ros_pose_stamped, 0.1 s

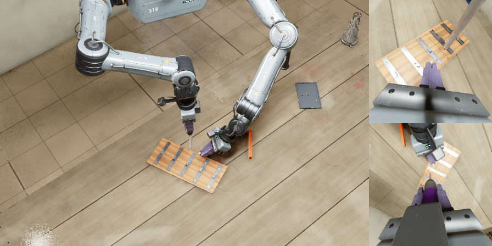R 444 -59 249, 0 1 -100, 99 -17 0, 33. L 470 -15 57, -6 -68 -73, -100 8 0, 2. Base. Camera 1356 -250 1563, -57 11 -81, 28 96 -7
right_pose: {position: {x: 0.4441, y: -0.0589, z: 0.2494}, orientation: {x: -0.765, y: -0.643, z: -0.001, w: 0.003}}
right_gripper: {position: 0.0334}
left_pose: {position: {x: 0.4699, y: -0.0147, z: 0.0566}, orientation: {x: 0.630, y: -0.684, z: 0.249, w: 0.272}}
left_gripper: {position: 0.0018}
base: {forward: 0.0000, left: 0.0000, turn_left: 0.000}

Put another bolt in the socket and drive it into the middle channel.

right_pose: {position: {x: 0.4439, y: -0.0587, z: 0.2498}, orientation: {x: -0.765, y: -0.644, z: -0.001, w: 0.003}}
right_gripper: {position: 0.0000}
left_pose: {position: {x: 0.4507, y: -0.0311, z: 0.0634}, orientation: {x: 0.625, y: -0.679, z: 0.261, w: 0.283}}
left_gripper: {position: 0.0003}
base: {forward: 0.0001, left: -0.0001, turn_left: 0.000}
